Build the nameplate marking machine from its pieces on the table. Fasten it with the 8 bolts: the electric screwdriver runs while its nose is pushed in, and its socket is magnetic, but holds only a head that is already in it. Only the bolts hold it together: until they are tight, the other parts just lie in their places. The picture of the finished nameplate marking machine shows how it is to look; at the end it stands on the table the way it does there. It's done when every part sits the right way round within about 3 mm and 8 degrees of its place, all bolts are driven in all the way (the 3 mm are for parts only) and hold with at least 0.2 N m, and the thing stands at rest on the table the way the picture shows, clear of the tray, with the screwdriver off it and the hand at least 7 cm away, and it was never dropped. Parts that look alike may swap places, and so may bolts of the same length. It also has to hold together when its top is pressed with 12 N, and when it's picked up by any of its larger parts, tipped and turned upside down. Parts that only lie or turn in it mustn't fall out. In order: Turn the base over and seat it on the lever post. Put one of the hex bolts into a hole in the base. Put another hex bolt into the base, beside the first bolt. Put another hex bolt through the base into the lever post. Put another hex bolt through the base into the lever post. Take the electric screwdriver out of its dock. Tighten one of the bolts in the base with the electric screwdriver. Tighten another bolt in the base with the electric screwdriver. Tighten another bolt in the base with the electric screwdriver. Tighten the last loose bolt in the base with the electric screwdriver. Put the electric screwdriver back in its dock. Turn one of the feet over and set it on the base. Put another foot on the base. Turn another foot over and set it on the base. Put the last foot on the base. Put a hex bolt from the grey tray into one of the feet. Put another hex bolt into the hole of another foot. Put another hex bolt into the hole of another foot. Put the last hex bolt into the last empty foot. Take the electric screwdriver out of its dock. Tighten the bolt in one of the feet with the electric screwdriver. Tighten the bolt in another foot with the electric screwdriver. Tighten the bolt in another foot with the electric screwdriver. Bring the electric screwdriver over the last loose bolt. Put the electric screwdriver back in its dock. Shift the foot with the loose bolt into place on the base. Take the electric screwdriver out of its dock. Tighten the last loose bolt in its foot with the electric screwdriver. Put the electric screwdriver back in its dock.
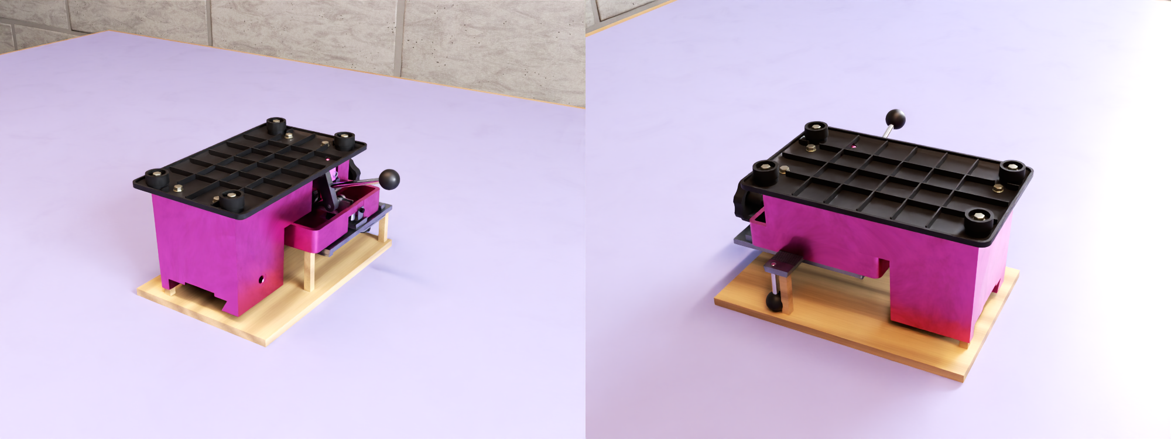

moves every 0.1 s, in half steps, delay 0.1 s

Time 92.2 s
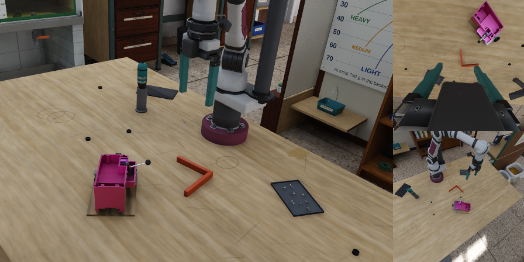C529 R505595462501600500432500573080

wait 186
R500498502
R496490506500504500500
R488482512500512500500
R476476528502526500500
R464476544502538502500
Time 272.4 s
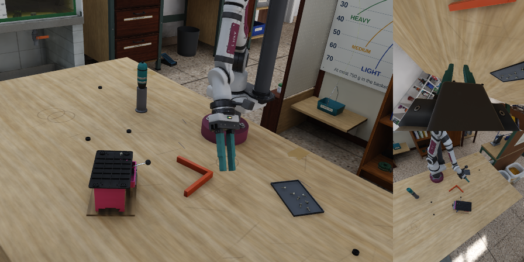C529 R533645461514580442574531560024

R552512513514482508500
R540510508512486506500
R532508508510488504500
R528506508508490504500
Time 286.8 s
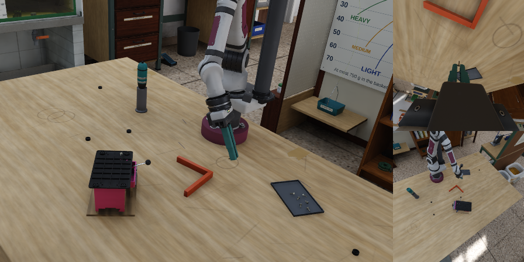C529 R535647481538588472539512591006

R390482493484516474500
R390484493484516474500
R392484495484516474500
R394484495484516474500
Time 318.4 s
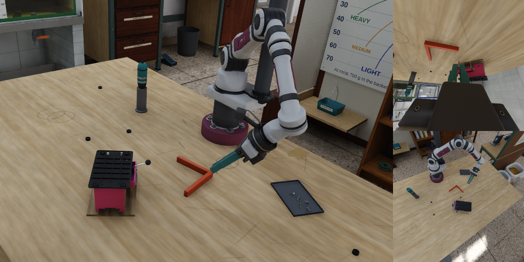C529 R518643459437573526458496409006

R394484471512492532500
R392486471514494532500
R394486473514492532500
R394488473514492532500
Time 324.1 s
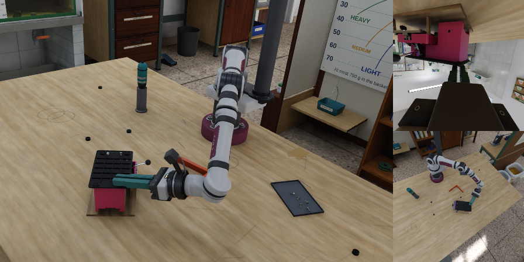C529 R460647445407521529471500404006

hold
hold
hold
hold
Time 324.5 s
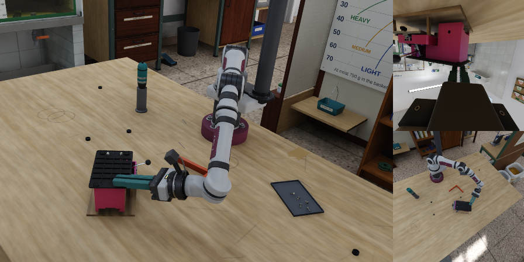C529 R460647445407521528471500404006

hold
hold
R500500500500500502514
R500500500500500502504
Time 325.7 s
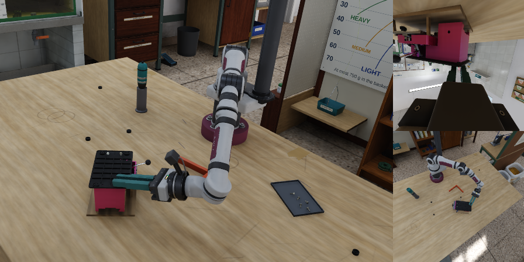C529 R460647445406520529471500404010

hold
hold
hold
hold
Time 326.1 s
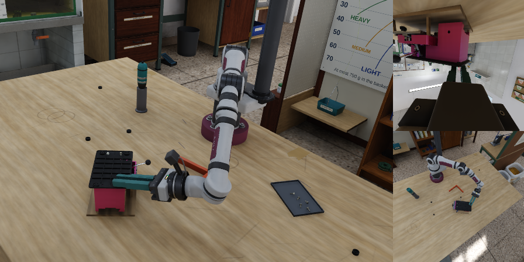C529 R460647445406520529471500404010

hold
hold
hold
hold
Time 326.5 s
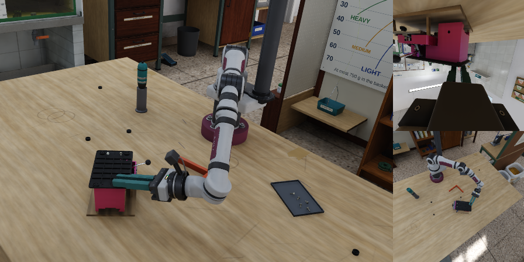C529 R460647445406520529471500404010

hold
hold
hold
hold
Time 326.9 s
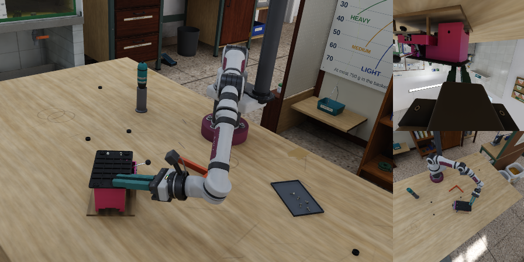C529 R460647445406520529471500404010

hold
hold
hold
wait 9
R500494500
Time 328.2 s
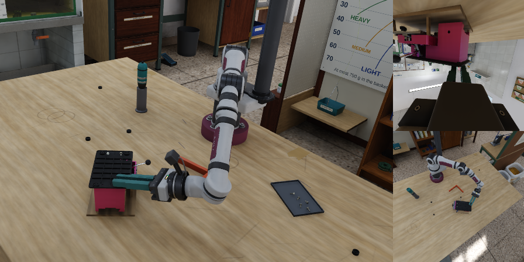C529 R460647445406520529471500404010

R500482500
R514472500504494496500
R538468504510486490500
R564472513514480482500
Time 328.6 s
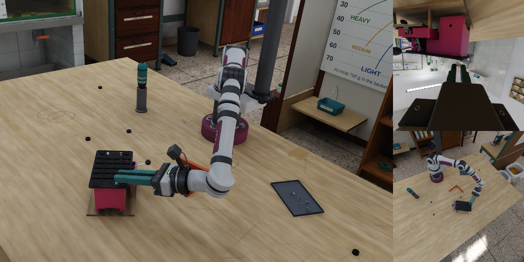C529 R462643445406522526474502403010

R584480519518472478500
R598490519522466474514
R606498519524466472500
R608504519524466470500
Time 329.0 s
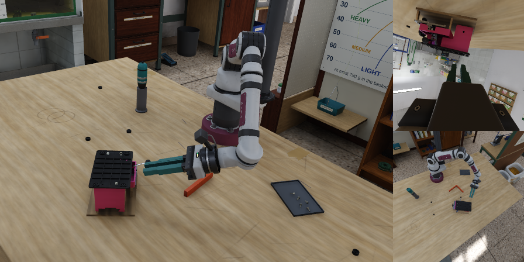C529 R480639448406534508498518402012

R608508519524464470500
R608510517526464470500
R608512515526464470500
R610514517526464470500
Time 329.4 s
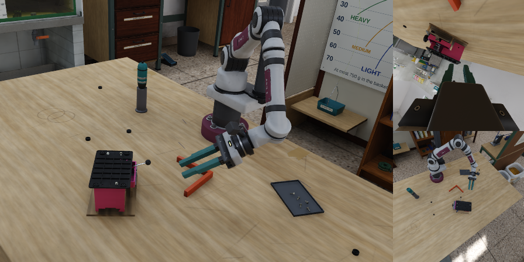C529 R503640452415553491529532410024

R610514517524464470500
R608516517524464470500
R608520517524464470500
R608520517526464470500
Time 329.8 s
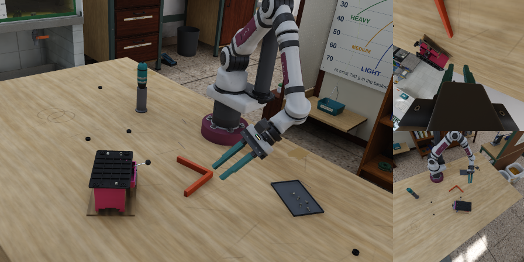C529 R526643455432571481558537428024

R606520515526462470500
R604520515524462470500
R604522515524462468500
R606526517524462468500
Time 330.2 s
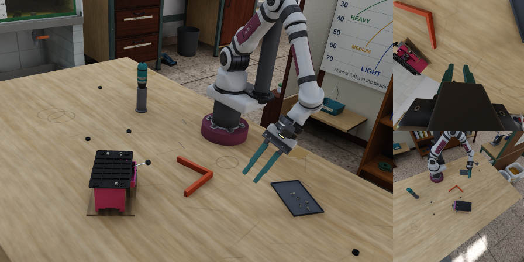C529 R548648459453586479582534454024

R606530517524462470500
R606534517524464470500
R604536517524464470500
R600538517522464470500
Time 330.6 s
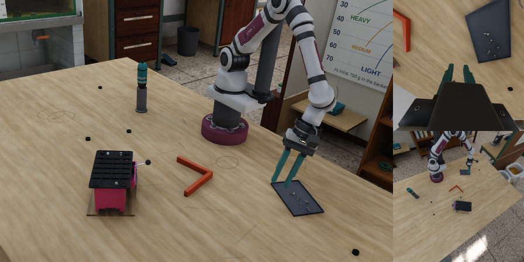C529 R570654462476596486596521482024

R592538515520466472500
R580538511518472476500
R562538509514480482500
R542534506510486486500
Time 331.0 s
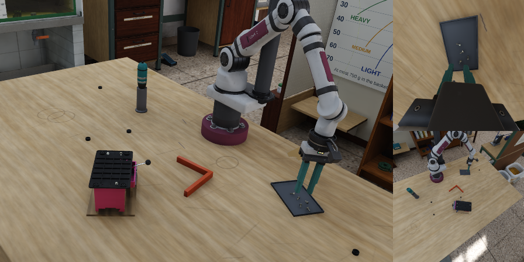C529 R587662465494600496600506506024

R526530504506490490500
R514524502
R506516500
R504510498
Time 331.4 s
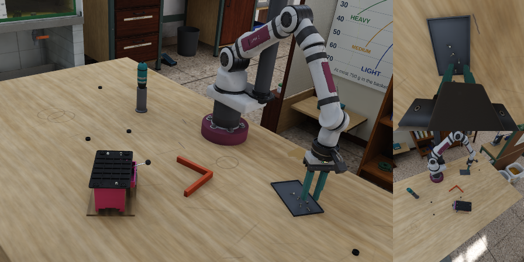C529 R592668466499600500599501512024

hold
hold
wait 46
R500500500500498500486
R500504500500496500500
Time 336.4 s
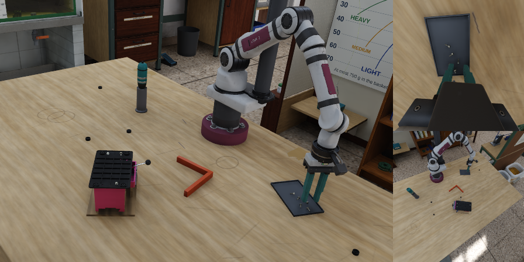C529 R593669466500600500599500512024

R500508500500496500500
R500510500500496500500
R500508500
R500508500
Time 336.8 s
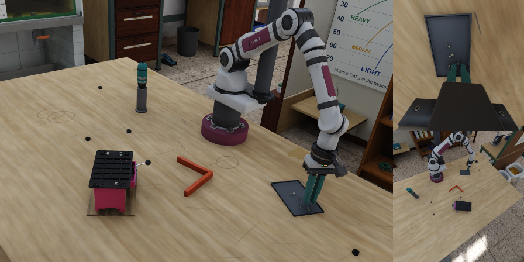C529 R593670466500600500599500515010

R500508500
R500508500
R500508500
R500506500
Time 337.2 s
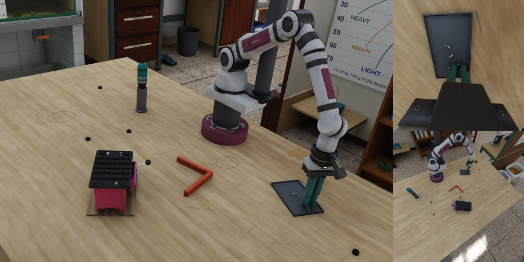C529 R593672466500600500599500515010

R500504500
R500504500
hold
R500502500
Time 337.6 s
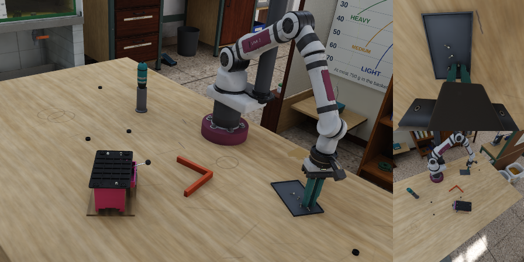C529 R593673466500600500599500515010

R500502500500500500490
hold
hold
R498502500
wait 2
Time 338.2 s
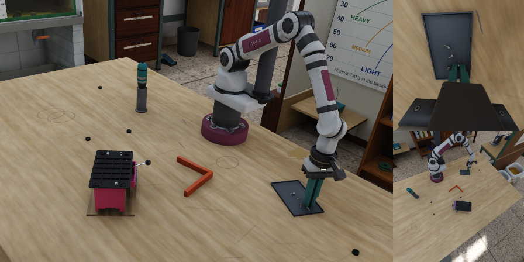C529 R592673466500600500599500515006

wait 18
R500500500
R496492500500502500500
R490480500498504502500
R474462496494508506500
R456452494492514512500
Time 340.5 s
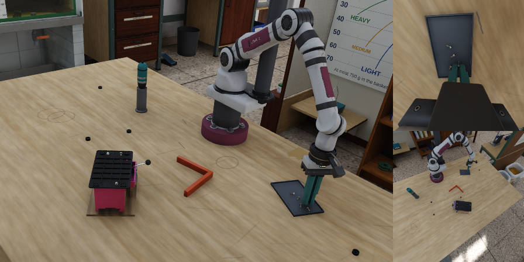C529 R591670465499600498599501513006

R432446489488524518500
R414448487484530522500
R402456483480532526500
R398462481480532528500
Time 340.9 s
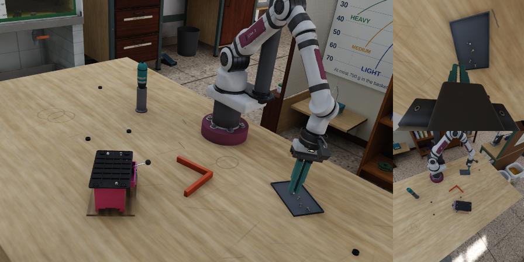C529 R576659463486599489599513494006

R398466481480534528500
R396466483478536528500
R398470483478534528500
R398470483478534528500
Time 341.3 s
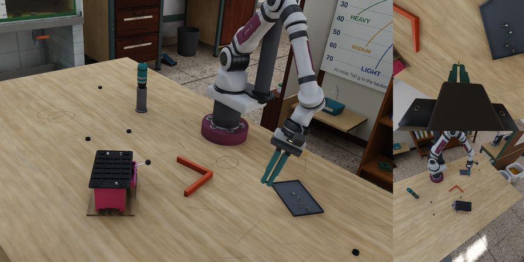C529 R554652460465592481591528468006

R398472483478536528500
R398474483478536528500
R396476485478536530500
R396478485476536530500
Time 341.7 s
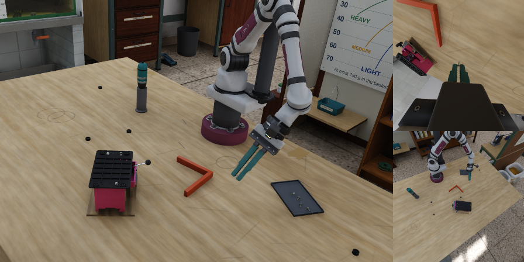C529 R533646457444581480573536442006

R394480485476536528500
R394482483478536528500
R394482481478536530500
R396482479476534530500
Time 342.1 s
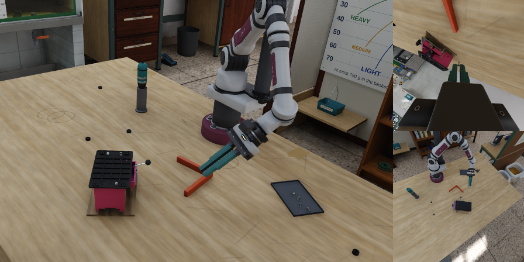C529 R511642453426565486548537420006

R394484481476534528500
R394486481476536528500
R396488481478536530500
R398490481478534530500
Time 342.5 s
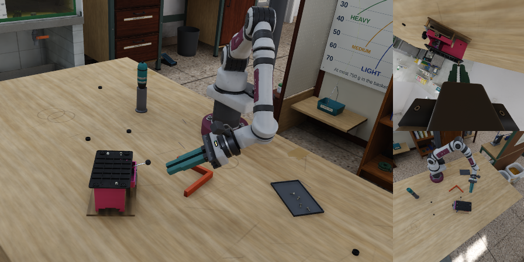C529 R489639450412548498518529406006

R394494481476534528500
R394496481476534528500
R398502483478532526500
R408508485482528524500
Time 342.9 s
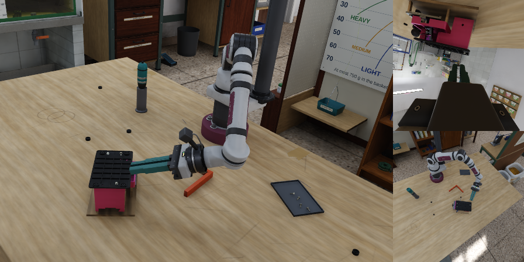C529 R467638446406532516488514402006

R426514489486522520500
R444518493488516516500
R466522498492508512500
R482524498496504506500
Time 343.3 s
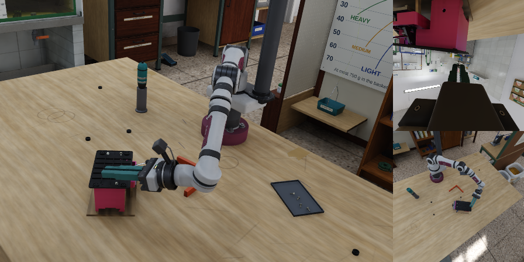C529 R453641444407522528472502404006

R492520498
R498514500
hold
hold
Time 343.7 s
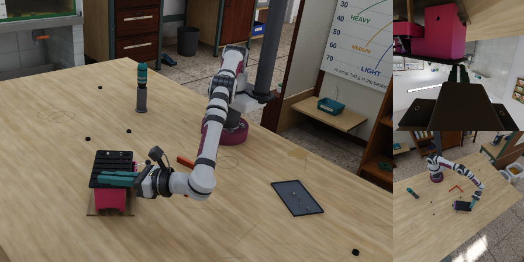C529 R451645444406521529471500404006

hold
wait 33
R498504500
hold
R500504500
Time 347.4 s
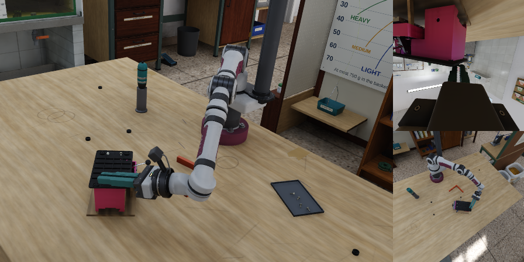C529 R451645444407521529471501404006

hold
R500502500
R500502500
R500502500
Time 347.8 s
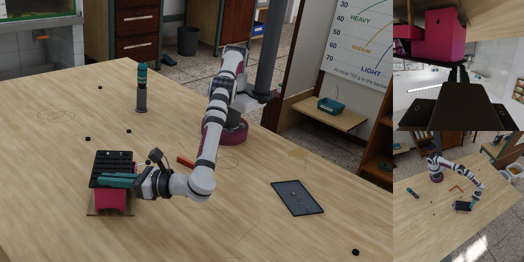C529 R451646444407521529471501404006

R500502500
R500504500
R500504500
R500504500
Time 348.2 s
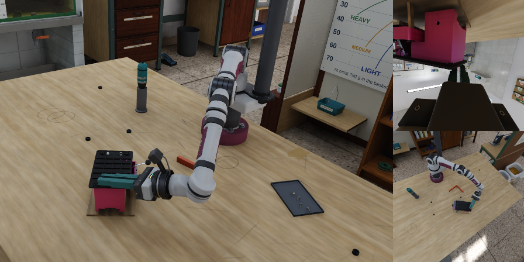C529 R451646444407521529471501404006

R500504500
hold
hold
hold
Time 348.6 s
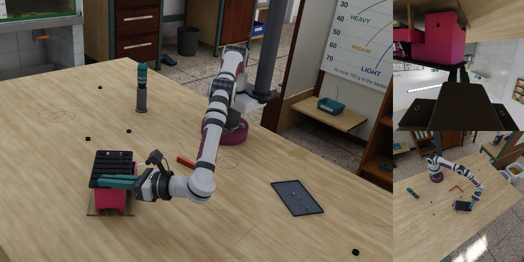C529 R451647444407521529471501404006

hold
hold
hold
R500500500500500500514
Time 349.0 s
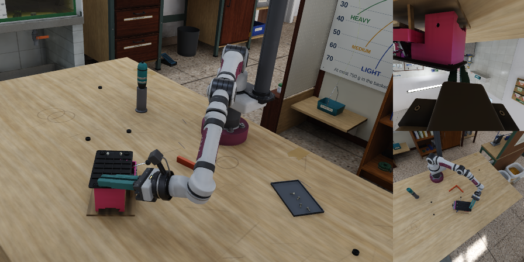C529 R451647444407521529471501404006

R500500500500500500504
hold
hold
hold
